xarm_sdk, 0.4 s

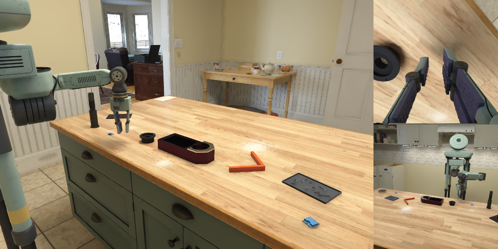R 612 127 829, 0 0 -100, -66 75 0, 22. Base. Camera -7 -844 1222, 70 64 -32, 68 -74 -1
arm.set_servo_cartesian([611.8, 127.5, 829.3, -180.0, -0.1, -138.7])
arm.set_gripper_position(156)
base.move(0.0, 0.0, 0.0)

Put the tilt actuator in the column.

arm.set_servo_cartesian([622.0, 118.5, 843.7, -180.0, -0.1, -136.7])
